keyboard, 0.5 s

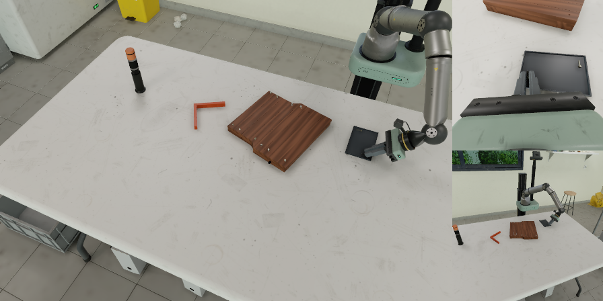R 491 1069 855, -75 64 17, 22 0 98, 6. Base. Camera 1849, -2 77 63, 100 3 0

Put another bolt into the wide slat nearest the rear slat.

> a26 r33 w27 k2 l11 x6
